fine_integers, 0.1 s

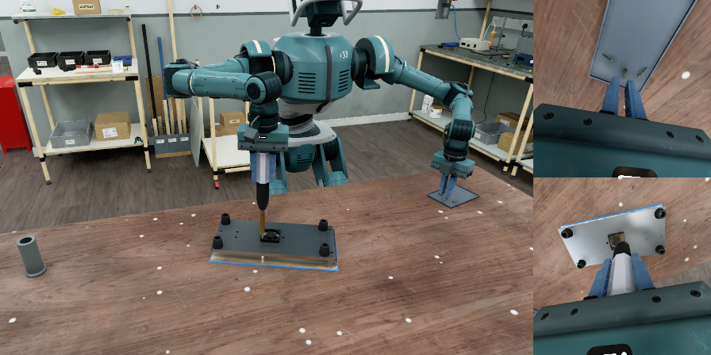R 506 -319 229, 0 -1 -100, -35 -94 0, 29. L 416 314 38, 0 1 -100, 92 39 0, 11. Base. Camera 1293 -551 656, -85 26 -47, 29 96 1
50610,-31924,22880,30869,-5534,59,2919,41580,31439,3765,-17245,-26154,-85,1060,0,0,0

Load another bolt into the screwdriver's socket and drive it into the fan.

50614,-31917,22505,30893,-5542,35,18,41606,31427,3778,-17243,-26150,-85,1060,0,3,0
